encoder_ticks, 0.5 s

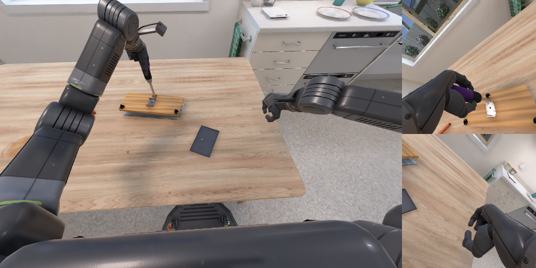R joints 110 73 -112 128 55 -62 65, 441 -286 142, 0 0 -100, 100 0 0, 2, tips 18 34 107, 18 60 108, 7 43 74, -10 40 66, -21 39 60. L joints 76 21 -43 76 30 -97 36, 651 192 225, -3 7 -100, -99 -16 2, 23, tips 15 -28 124, 24 -65 125, 6 -66 124, -10 -43 56, -22 -42 51. Torso joints 246. Base. Head -3 53. Camera 107 -6 560, 53 -3 -85, -6 -100 0
3297,2881,772,3506,2676,1344,2788,2,18,34,107,18,60,108,7,43,74,-10,40,66,-21,39,60,2908,2286,1564,2912,2391,946,2462,23,15,-28,124,24,-65,125,6,-66,124,-10,-43,56,-22,-42,51,246,0,0,2048,2010,2649

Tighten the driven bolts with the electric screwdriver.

3297,2882,772,3507,2676,1344,2788,3,18,34,106,18,61,108,7,43,73,-10,40,66,-21,39,60,2909,2283,1555,2905,2378,950,2463,8,18,-51,116,22,-56,122,6,-56,120,-10,-43,56,-21,-41,51,246,0,0,2048,2009,2649
